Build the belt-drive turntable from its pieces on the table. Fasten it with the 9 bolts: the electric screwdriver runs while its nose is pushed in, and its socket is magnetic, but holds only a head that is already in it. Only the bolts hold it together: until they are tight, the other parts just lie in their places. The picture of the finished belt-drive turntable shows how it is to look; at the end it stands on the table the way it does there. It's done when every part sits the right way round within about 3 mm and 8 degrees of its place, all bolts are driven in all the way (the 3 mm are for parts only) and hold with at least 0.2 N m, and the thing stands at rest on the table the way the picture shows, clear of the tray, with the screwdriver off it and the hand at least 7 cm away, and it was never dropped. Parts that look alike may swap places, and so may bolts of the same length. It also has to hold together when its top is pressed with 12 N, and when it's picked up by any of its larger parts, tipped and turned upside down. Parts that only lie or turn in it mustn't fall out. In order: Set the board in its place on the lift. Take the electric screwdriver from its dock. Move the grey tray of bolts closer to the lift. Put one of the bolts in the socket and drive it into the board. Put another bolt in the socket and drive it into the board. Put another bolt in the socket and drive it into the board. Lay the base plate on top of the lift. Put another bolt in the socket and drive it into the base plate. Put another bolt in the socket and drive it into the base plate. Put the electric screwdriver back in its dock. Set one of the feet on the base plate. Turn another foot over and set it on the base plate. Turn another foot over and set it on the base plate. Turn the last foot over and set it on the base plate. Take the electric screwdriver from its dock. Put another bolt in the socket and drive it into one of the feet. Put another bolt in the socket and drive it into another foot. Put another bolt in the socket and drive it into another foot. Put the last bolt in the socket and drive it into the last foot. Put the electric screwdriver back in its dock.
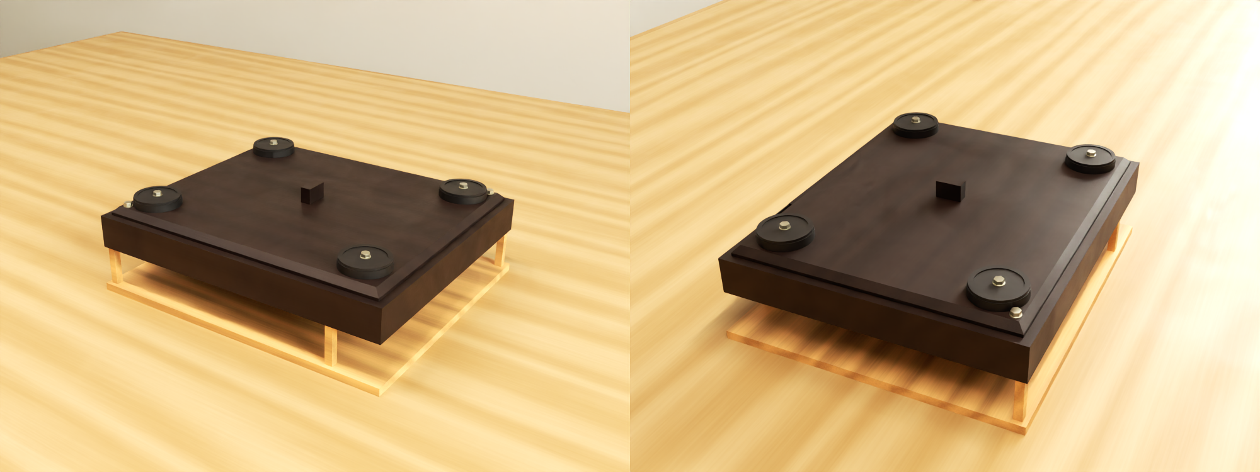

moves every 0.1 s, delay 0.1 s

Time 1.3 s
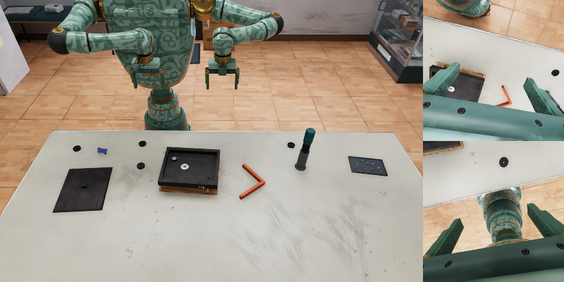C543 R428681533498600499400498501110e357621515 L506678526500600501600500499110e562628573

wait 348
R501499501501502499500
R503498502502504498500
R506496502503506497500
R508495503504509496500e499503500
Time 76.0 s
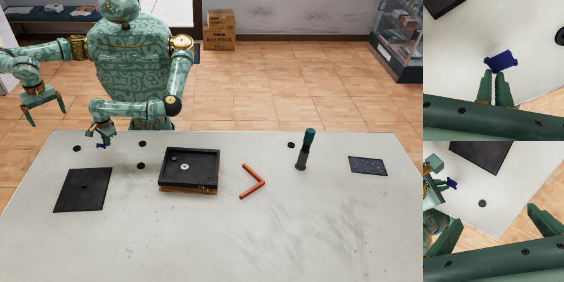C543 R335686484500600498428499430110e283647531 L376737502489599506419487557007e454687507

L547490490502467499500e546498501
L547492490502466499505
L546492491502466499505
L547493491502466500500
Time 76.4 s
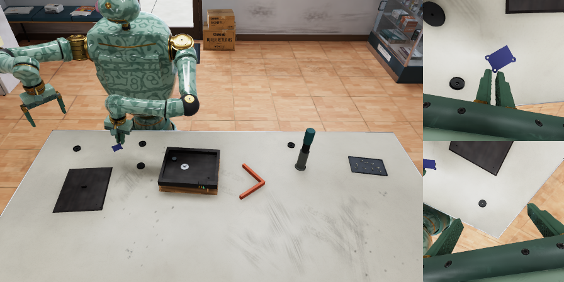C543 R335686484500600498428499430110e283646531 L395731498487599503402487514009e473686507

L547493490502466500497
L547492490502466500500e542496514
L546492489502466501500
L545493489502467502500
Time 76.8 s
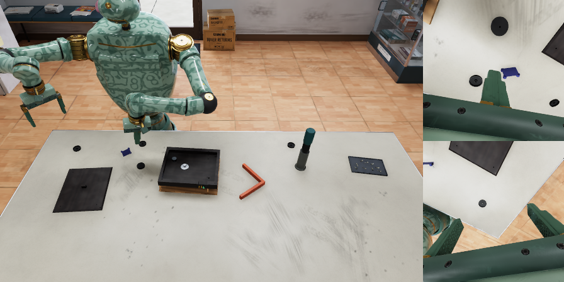C543 R335686484500600498428499430110e283647531 L415728494486599499408486464000e492687513

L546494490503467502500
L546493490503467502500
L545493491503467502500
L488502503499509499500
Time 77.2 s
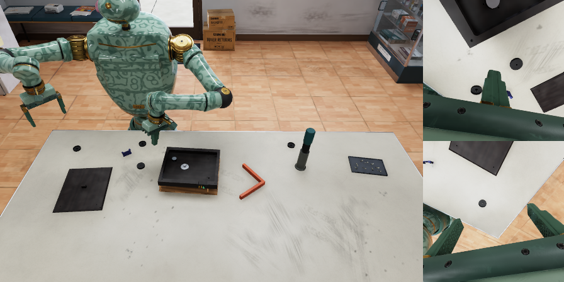C543 R335686484500600498428499430110e283647531 L435725489484599495438485423000e508687523

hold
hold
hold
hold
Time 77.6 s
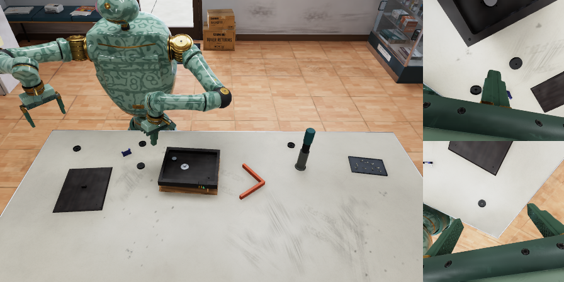C543 R334686484500600498428499430110e282647531 L432725489484599495432486428000e506687521

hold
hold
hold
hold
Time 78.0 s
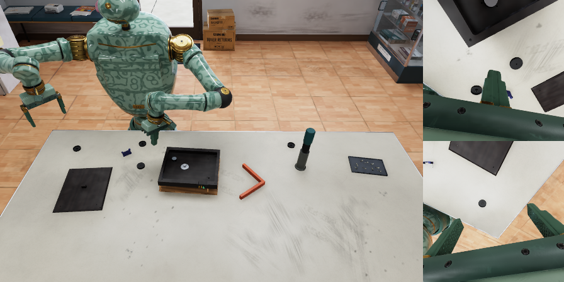C543 R335686484500600498428499430110e283647531 L432725489484599495432485428000e506687521

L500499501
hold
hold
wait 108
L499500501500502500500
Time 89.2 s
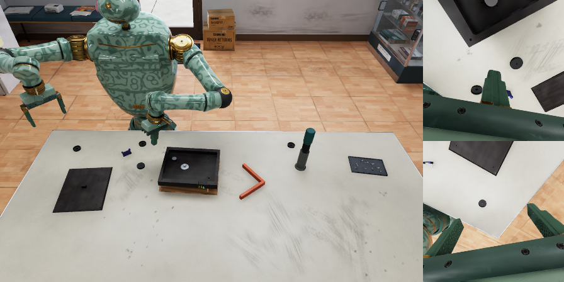C543 R335686484500600498428499430110e283647531 L432725490484599495432485428000e506687521

L496500501499506499500
L492499502498513498514
L488498504498520497507
L485498505497525497505
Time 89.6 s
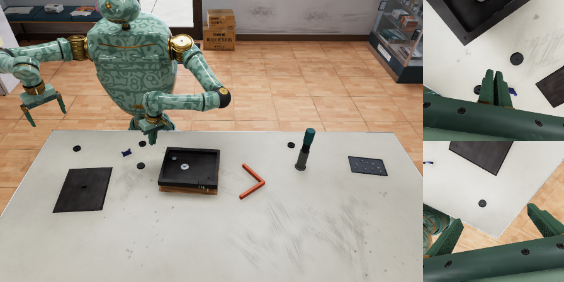C543 R335686484500600498428498430110e283647531 L430725490486599495422486439013e505686519

L483498505497529496500
L482498505497531496503
L482499505497531496500
L482499505497532496503
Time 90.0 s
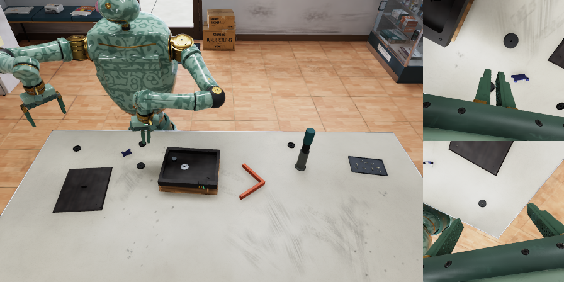C543 R335686484500600498428498430110e283647531 L422725492490599497403489479010e498681513

L481498505498531497500
L481498504498531497503
L481498505499531497500
L482498505499531497503
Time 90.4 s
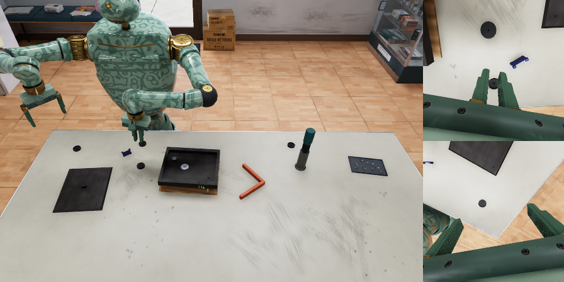C543 R335686484499600498428498430110e283647531 L414724494494600497404495527016e490676508

L483498505499531497500
L482498505499532497504
L481498505500531497500
L484505504501527497500e480497495
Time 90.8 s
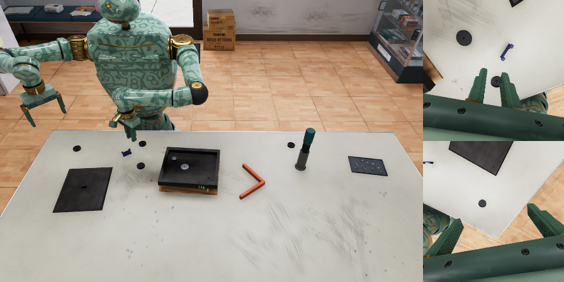C543 R335686484499600498428498430110e283647531 L406724496498600498427500569023e481670504

L489516503500521498500
L494521503500513500500
L497516502
L499509501500501500504
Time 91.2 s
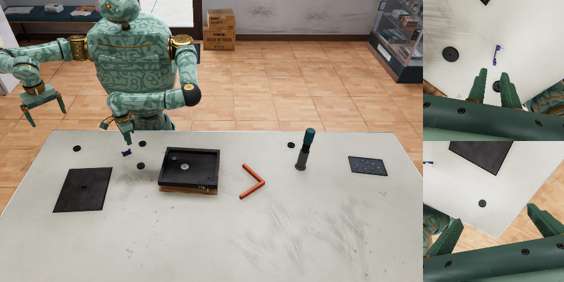C543 R335686484500600498428499430110e283647531 L402731497500600500448500585023e474671503

L500504501
hold
L500499500500499500497
L500499500
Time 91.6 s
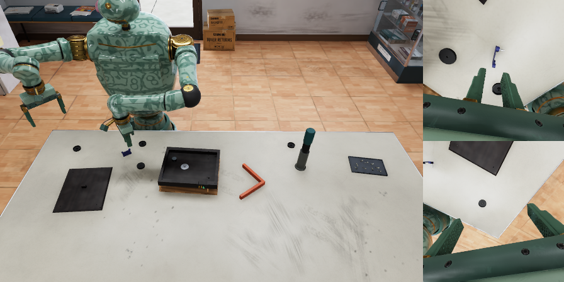C543 R335686484500600498428498430110e283647531 L402732497500600499448501586027e473672503

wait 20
L500500501500500500503
L500503501
L500508501499500500496
L500514500
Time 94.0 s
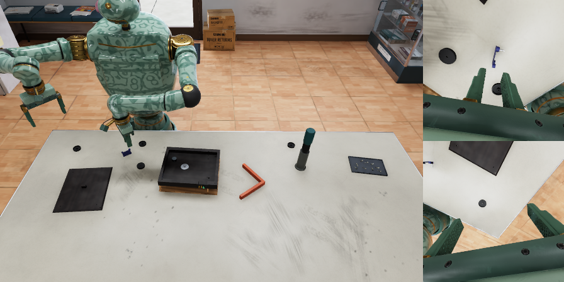C543 R335686484500600498428499430110e283647531 L402733497500600500448501585027e473673503

L500520499
L500520499
L500514500
L500508501
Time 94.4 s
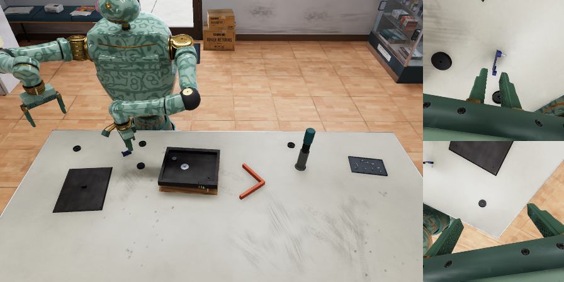C543 R335686484500600498428499430110e283647531 L401740497501600499448501585022e473677504

hold
L500500500500500501503
hold
L500499501500500500497
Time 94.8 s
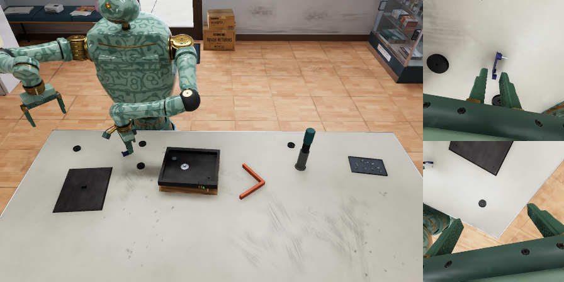C543 R335686484500600498428499430110e283647531 L401743497500600499448501585023e473679504

hold
hold
L500500500
hold
hold
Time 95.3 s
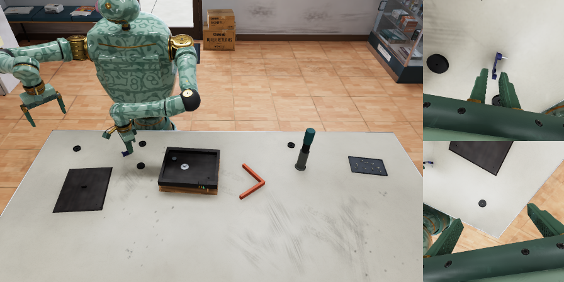C543 R335686484500600498428499430110e283647531 L401743497500600499448501585020e473678504

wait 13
L500499500500500500496
hold
L500499501500500500496
hold
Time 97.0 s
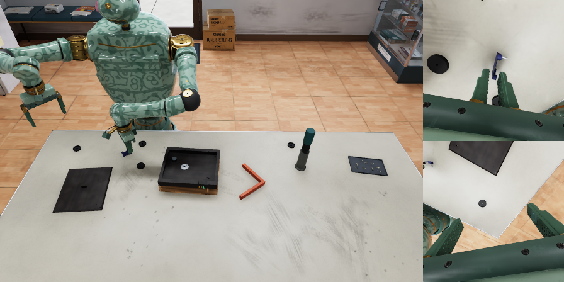C543 R335686484500600498428499430110e283647531 L401743497500600499448501585016e473678504

L501500501500500500497
hold
L500500500500500500497
hold
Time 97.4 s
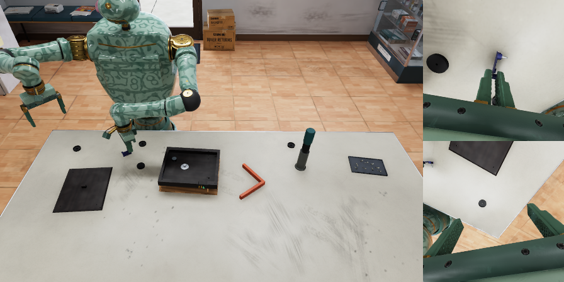C543 R335686484500600498428499430110e283647531 L402743497500600499448501585008e473679504

hold
hold
hold
L500499501500500500505
hold
hold
L500500500
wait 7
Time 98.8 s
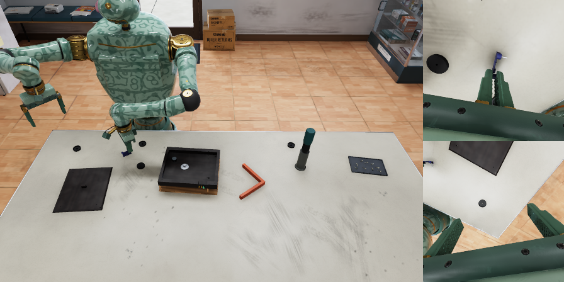C543 R335686484500600498428499430110e283647531 L401743497500600499448501585006e473678504

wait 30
R502499501499500500496 L500497500
R506498502497499500500 L500492500
R514496503493497500488 L500485500500500501500
R525495504488495500500 L501476500500500503500
R534493506484494501485 L501469498500500509500
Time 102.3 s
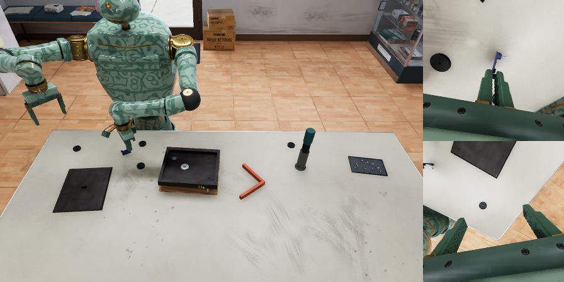C543 R338685484500600493430495429096e283647530 L401739497499600499448500585006e473677504

R541491508481493502500 L499465493500500519500
R546489509479492502486 L499465489501501528500
R548488510478492503500 L499467488501501533500
R548488509479492503485 L499470488500501533500
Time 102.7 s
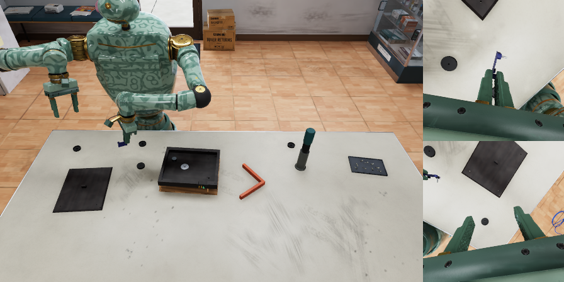C543 R355682487499594466438472427067e288644525 L401725494474596500450486586006e486676507

R548488509478492504500e540482476 L499469488500501534500
R547488509478493505486 L499468488500501534500e528533531
R547489509479494505500 L500468487499500534500
R546489509479494505485 L502468487499500534500
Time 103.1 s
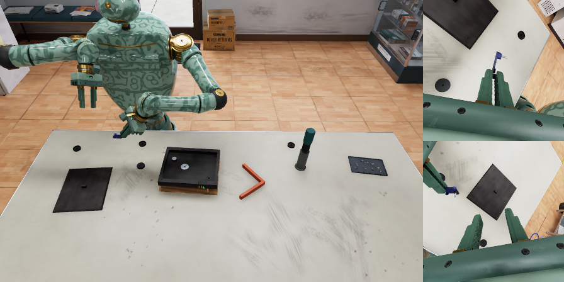C543 R376677491498577436449445434038e306635515 L401711489431572501464464586006e502688518

R546488508478494506500 L502466487499500534500
R540491503481495506497e558478498 L503467487500500533500
R526502490488497504500 L503469488500500531500
R512510481494498502500 L502474489499499528500
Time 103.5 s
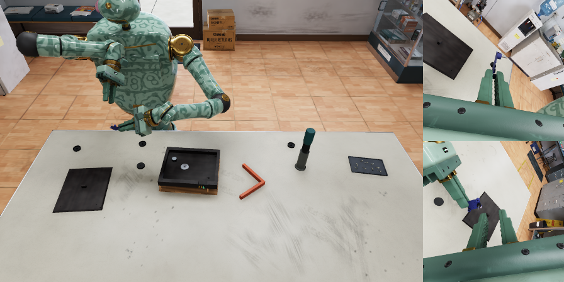C543 R395673493498554416460422452020e332622512 L402697483405531502485452586006e505701528

R503510482 L501480492499499520500
R500506490 L502487496500500512500
R500503496 L501494499500500506500
hold
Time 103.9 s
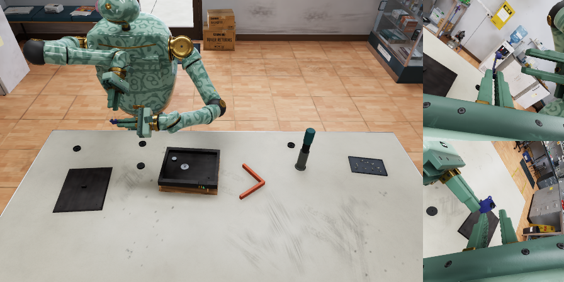C543 R399676486498549413462419455020e335628509 L403688479400502501500450587006e500709533

hold
hold
hold
hold
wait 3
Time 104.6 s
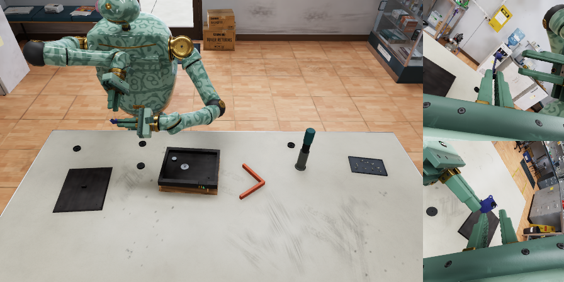C543 R399677486498549413462419455020e335629509 L403688479400500501501450587006e500710533

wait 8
R500499500500500500503
R500501496499499499500
R501504491498497499493
R500507486497496499500
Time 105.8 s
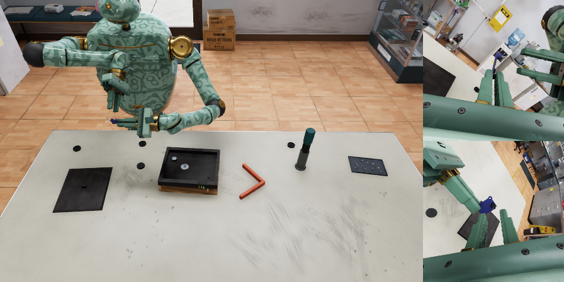C543 R399677484500548412462419455023e334630508 L403688479400500501501450587006e500710533

R500508484497497499500e487527493
R500507486498498499500
R501505491
R500503495
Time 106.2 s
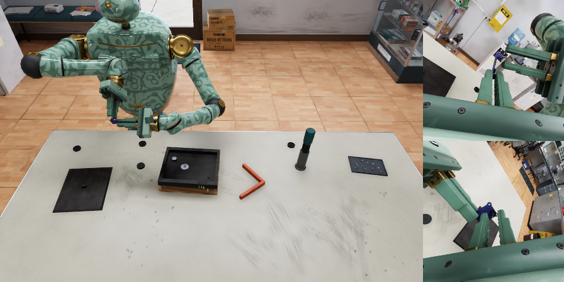C543 R399681478504546411463418456016e330640506 L403688479400500501501450587006e500709534

hold
hold
hold
hold
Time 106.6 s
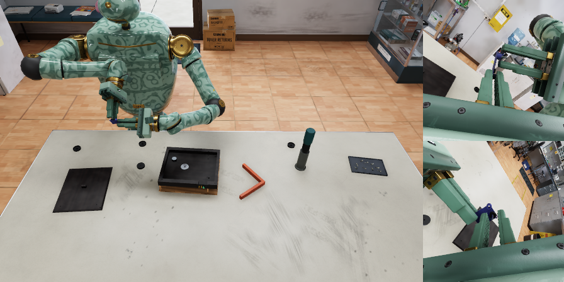C543 R399681477504545411463418456016e329641505 L403688479400500501501450587006e500709534

hold
hold
R500499501500500500484
hold
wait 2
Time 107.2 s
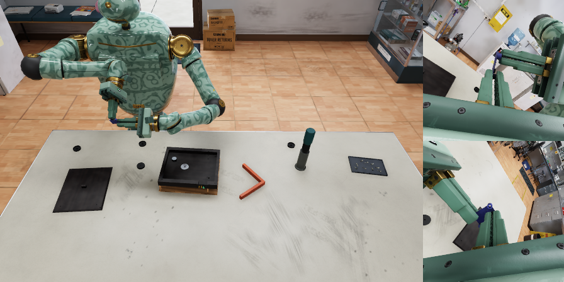C543 R399681477504546411463418456002e329641505 L403688479400500501501450587006e500709533

hold
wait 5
L500500501500500500514
L500500501500500500511
hold
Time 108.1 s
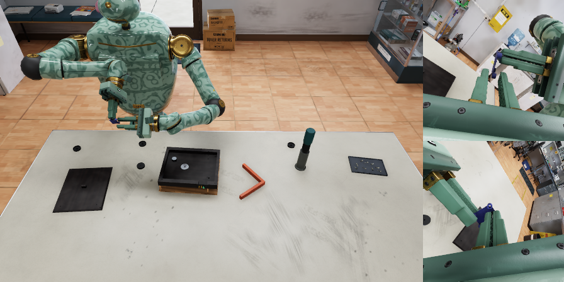C543 R399681477504546411463418456002e329641505 L403688479400500501501450587020e500709534

hold
hold
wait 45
R500498503 L503499501
R500495508 L509499501
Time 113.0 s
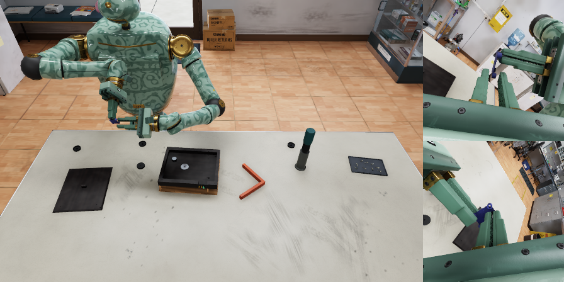C543 R399681477504546411463418456002e329641505 L403688479400500501501450587017e500709534

R500487512 L517499502505500500500
R500476512 L524498502512500500500
R500467509502498497500 L523497501521500501500
R500462501502496491500 L513496502528500502500
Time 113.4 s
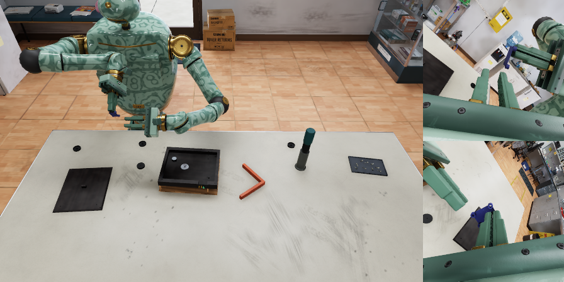C543 R399673481505546411462418456002e330635507 L412687480400500500501439579017e504708536

R500468495504493483500 L505496503532500502500
R502479494505490476500e459540500 L503496504534500501500
R503488495505488472500 L504495504534500501500
R503493496505487470500 L504495504533501502500
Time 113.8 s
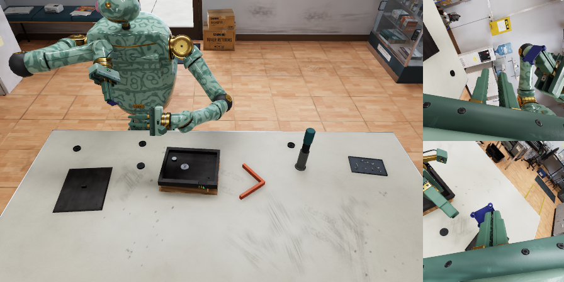C543 R400662480528547416447435445002e317640509 L414686481400498499502409541017e508706538

R503495497507486470500 L505495504533501503500
R503496498508486471500 L505495503533501502500
R503497498510486472500 L506495503534501502500
R502498499513485474500 L506495504534501503500
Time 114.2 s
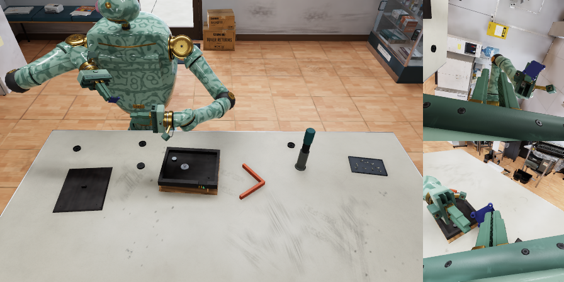C543 R402660478562536430438468428002e301662514 L417684482400495499505400492017e512704540

R502499500515483476500 L505495504533502503500
R501499500517482478500 L505496504533503503500
R501500500518482479500 L504495504534502503500
R500503500520481481500 L502495503533502502500
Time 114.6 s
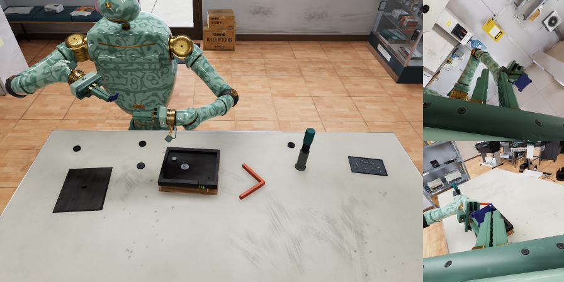C543 R402659478587524456454507412002e292673522 L419682484400492498508418443017e515702541

R499510499520481482500e505529505 L492494502527503502500
R498517498520481482500 L479494501520502502500
R498528498517484485500 L475496501511501501500
R498538498512488489500 L481497501
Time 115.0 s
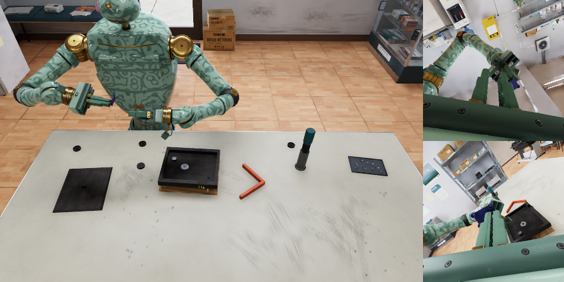C543 R401665478599507487485541410002e294685525 L413680484401490498508444417017e516700539

R499542499507493494500 L489497501
R500539500
R500531501500499500500 L499499501
R501520501
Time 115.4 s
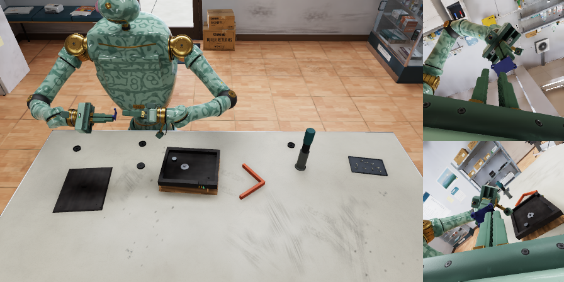C543 R401682477600500496497550413002e300700530 L409679485401490498507445417017e513700536

R500511500500500500500
hold
hold
hold
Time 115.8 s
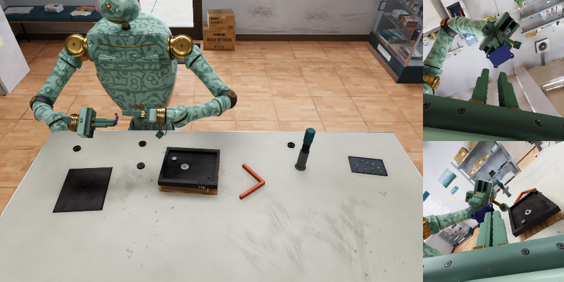C543 R401686477600500496497550413002e301703531 L409679485401490498507445417017e513700537

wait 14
L498499500501500500500
L495498499502500499500
L490498499503501498500
L487498499503501497500
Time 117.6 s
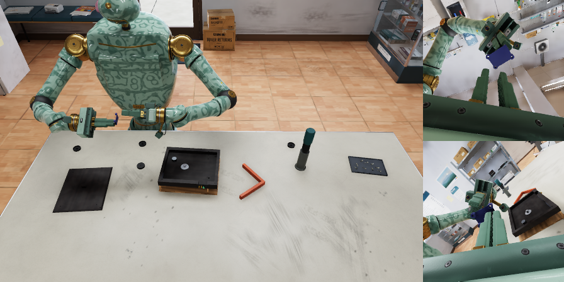C543 R401686477600500496497550413002e301703531 L408679484400491497507446416017e513700536

L488498500
L491498500
L495498500
L498499500
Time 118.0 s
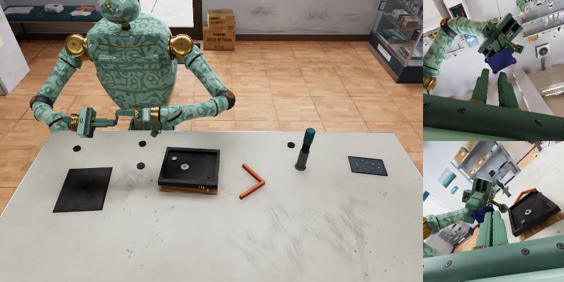C543 R401686477600500496497550413002e301703531 L403678484400493498505448415017e511698532

hold
hold
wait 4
L500499501500500500496
hold
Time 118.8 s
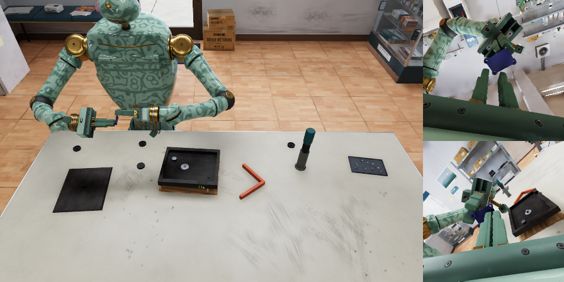C543 R401686477600500496497550413002e301703531 L403678484400493498505448415017e510698532

L500499501500500500496
hold
L500500500500500500497
hold
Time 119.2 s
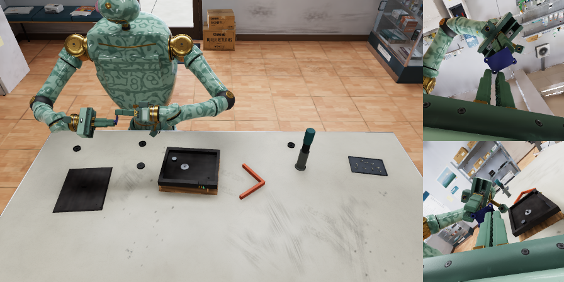C543 R401686477600500496497550413002e301703531 L403678484400493498505448415008e510698532

hold
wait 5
R501499501500500500514
R501499501500500500512
hold
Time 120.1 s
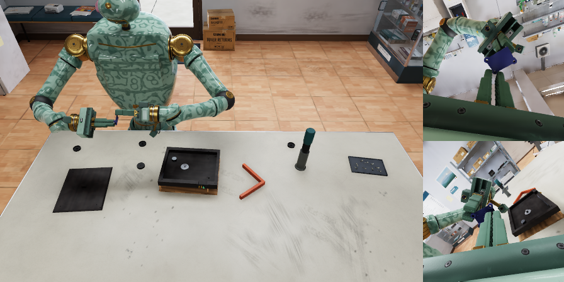C543 R401686477600500496497550413004e301703531 L403678484400493498505448415008e510698532

hold
hold
hold
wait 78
R498499500 L501499501
